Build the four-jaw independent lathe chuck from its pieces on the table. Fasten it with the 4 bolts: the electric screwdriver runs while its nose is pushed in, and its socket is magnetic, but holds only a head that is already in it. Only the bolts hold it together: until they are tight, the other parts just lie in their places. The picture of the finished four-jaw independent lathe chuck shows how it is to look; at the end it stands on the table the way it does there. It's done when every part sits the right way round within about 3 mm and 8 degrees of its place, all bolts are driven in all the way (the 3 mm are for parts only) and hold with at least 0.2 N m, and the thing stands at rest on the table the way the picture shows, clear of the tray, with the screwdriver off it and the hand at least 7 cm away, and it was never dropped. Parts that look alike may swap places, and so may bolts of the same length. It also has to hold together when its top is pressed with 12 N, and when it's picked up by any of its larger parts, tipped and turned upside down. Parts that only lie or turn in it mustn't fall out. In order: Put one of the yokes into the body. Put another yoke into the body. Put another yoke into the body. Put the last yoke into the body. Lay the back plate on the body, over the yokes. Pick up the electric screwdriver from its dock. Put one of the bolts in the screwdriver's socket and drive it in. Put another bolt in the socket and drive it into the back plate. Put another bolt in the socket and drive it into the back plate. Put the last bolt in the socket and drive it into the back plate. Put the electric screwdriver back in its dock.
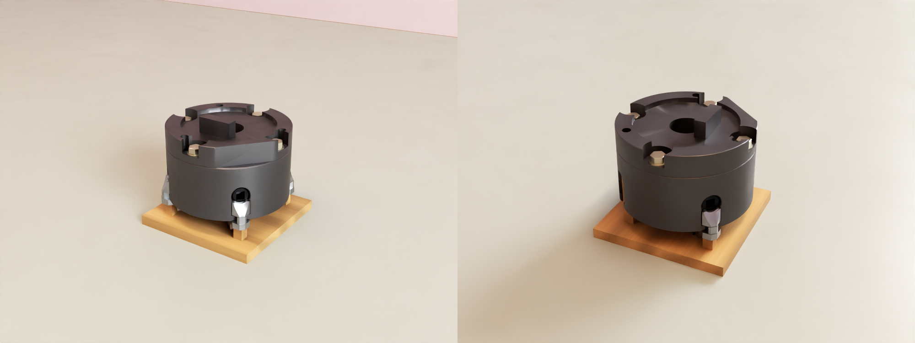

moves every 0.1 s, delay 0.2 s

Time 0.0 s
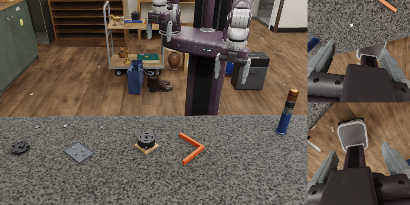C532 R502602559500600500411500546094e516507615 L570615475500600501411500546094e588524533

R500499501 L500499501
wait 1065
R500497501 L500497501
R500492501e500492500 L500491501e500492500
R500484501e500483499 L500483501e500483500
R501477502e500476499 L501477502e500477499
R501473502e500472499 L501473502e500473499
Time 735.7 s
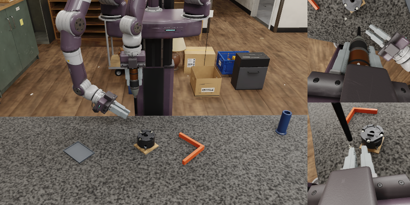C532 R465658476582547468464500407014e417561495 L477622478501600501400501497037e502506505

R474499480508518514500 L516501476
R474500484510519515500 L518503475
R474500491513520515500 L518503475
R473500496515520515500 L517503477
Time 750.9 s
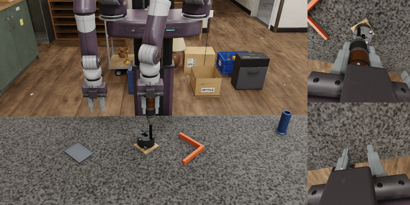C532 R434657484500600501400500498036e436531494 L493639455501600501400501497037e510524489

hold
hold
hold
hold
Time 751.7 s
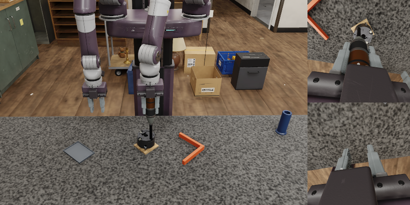C532 R434657484500600501400500498036e436531494 L493639455501600501400501497037e510524489

hold
hold
hold
hold
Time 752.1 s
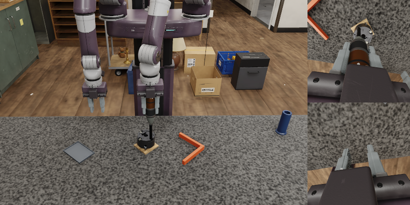C532 R434657484500600501400500498036e436531494 L493639455501600501400501497037e510524489

hold
hold
hold
hold
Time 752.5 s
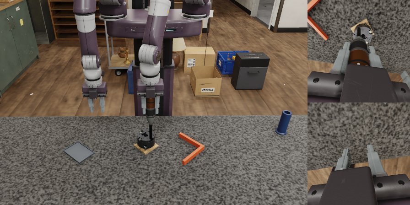C532 R434657484500600501400500498036e436531494 L493639455500600501400500497037e510524489

hold
hold
hold
hold
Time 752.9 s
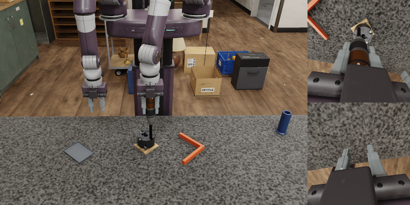C532 R434657484500600501400500498036e436531494 L493639455501600501400501497037e510524489

hold
hold
hold
hold
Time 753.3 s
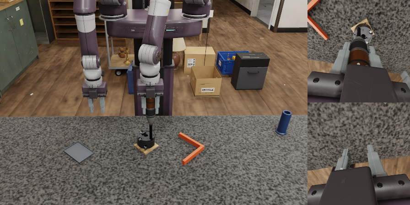C532 R434657484500600501400500498036e436531494 L493639455501600501400501497037e510524489

hold
hold
hold
hold
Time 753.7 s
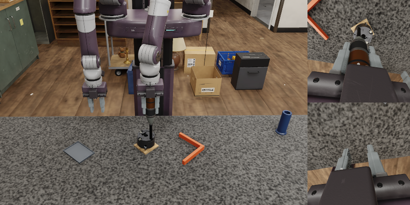C532 R434657484500600501400500498036e436531494 L493639455500600501400500497037e510524489

hold
hold
hold
hold
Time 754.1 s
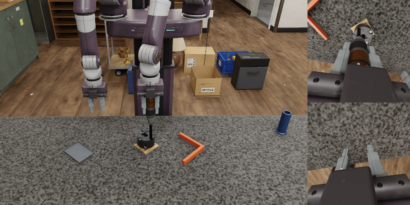C532 R434657484500600501400500498036e436531494 L493639455500600501400500497037e510524489

hold
L501503503500500500500
L501503503
hold
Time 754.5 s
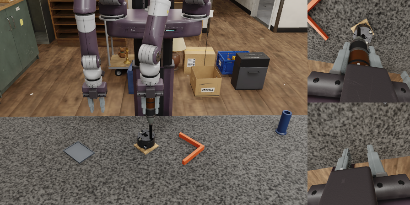C532 R434657484500600501400500498036e436531494 L493639455501600501400501497037e510524489

hold
hold
hold
L501504503
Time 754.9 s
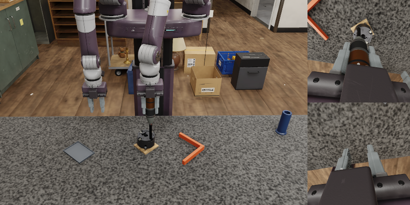C532 R434657484500600501400500498036e436531494 L493639455501600500400501497037e510524489

L501503503
hold
hold
hold
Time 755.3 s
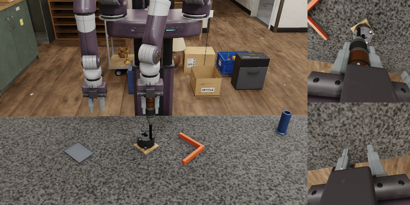C532 R434657484500600501400500498036e436531494 L493639455501600500400501497037e510524489

L502503502
hold
hold
hold
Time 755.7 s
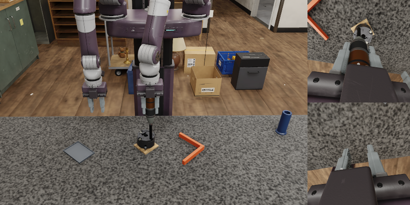C532 R434657484500600501400500498036e436531494 L493639455501600500400501497037e510524489

hold
hold
hold
hold
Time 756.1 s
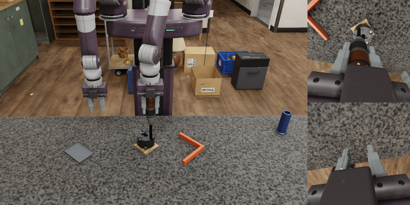C532 R434657484500600501400500498036e436531494 L493639455501600500400501497036e510524489

hold
hold
hold
hold
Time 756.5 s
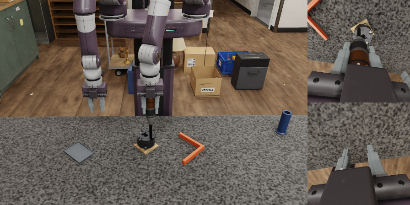C532 R434657484500600501400500498036e436531494 L493639455501600500400501497036e510524489

hold
hold
hold
hold
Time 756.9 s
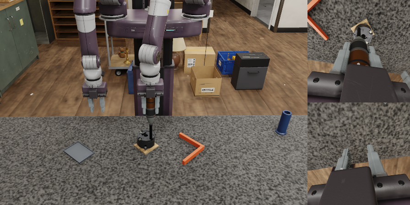C532 R434657484500600501400500498036e436531494 L493639455500600500400500497037e510524489

hold
hold
hold
hold
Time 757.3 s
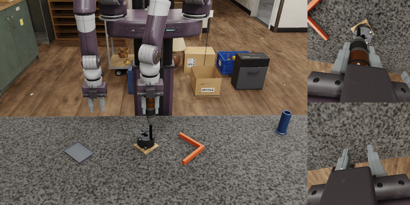C532 R434657484500600501400500498036e436531494 L493639454501600500400501497037e510524489

hold
hold
hold
hold
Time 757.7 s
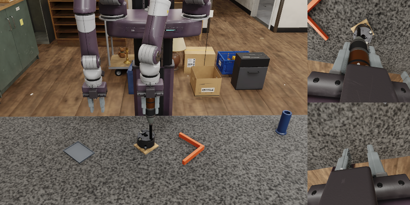C532 R434657484500600501400500498036e436531494 L493639455500600500400500497037e510524489

hold
hold
hold
hold
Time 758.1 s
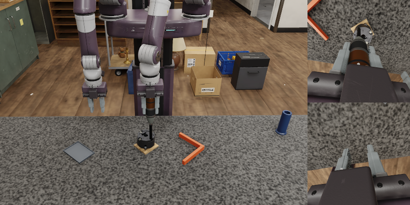C532 R434657484500600501400500498036e436531494 L493639455501600500400501497037e510524489

hold
hold
hold
hold
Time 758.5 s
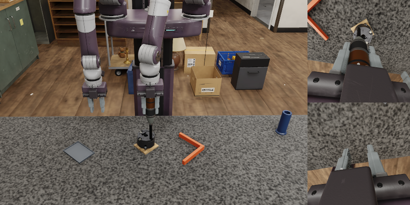C532 R434657484500600501400500498036e436531494 L493639455501600500400501497037e510524489

hold
hold
hold
hold
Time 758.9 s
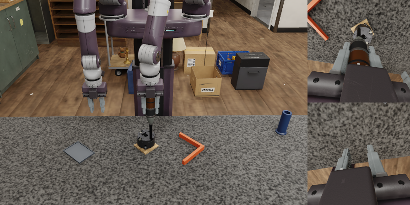C532 R434657484500600501400500498036e436531494 L493639455501600500400501497037e510524489

hold
hold
hold
hold
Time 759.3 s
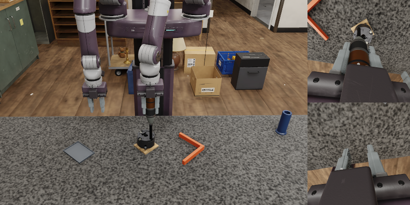C532 R434657484500600501400500498036e436531494 L493639455501600500400501497037e510524489

hold
hold
hold
hold
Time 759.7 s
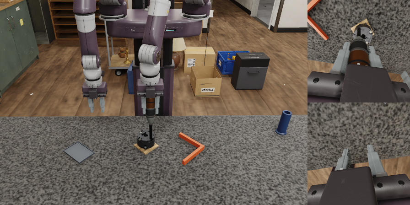C532 R434657484500600501400500498036e436531494 L493639455501600500400501497037e510524489

L501504503
L501502502
hold
hold
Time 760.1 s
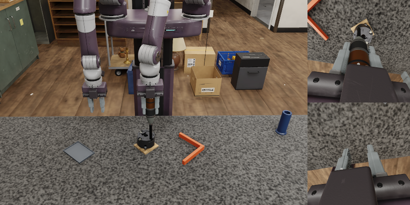C532 R434657484500600501400500498036e436531494 L493639455501600500400501497037e510524489

hold
hold
hold
hold
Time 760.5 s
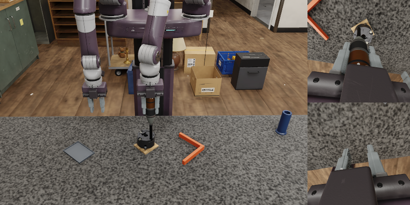C532 R434657484500600501400500498036e436531494 L493639455500600501400500497037e510524489

hold
hold
hold
hold
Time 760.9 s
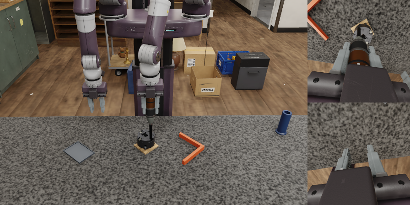C532 R434657484500600501400500498036e436531494 L493639455501600500400501497037e510524489

hold
hold
hold
hold
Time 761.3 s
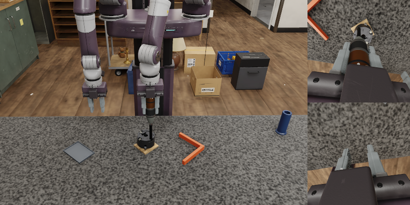C532 R434657484500600501400500498036e436531494 L493639455501600500400501497037e510524489

hold
hold
hold
hold
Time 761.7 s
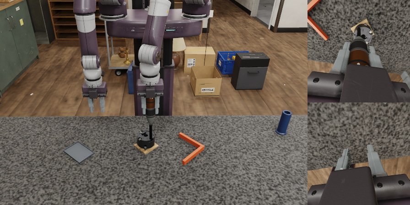C532 R434657484500600501400500498036e436531494 L493639455501600500400501497037e510524489

hold
hold
hold
L501501503
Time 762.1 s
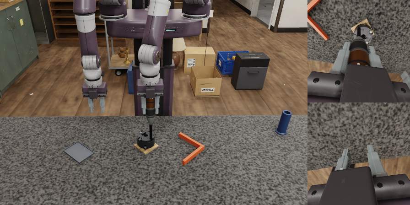C532 R434657484500600501400500498036e436531494 L493639455501600500400501497037e510524489

L501498503
L501495502
L501490502
L503484501
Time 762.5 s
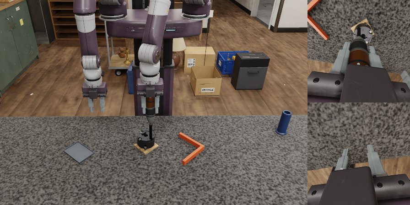C532 R434657484500600501400500498036e436531494 L493638455501600501400501497037e510523489

L505479502
L510478504
L517479505
L525482506
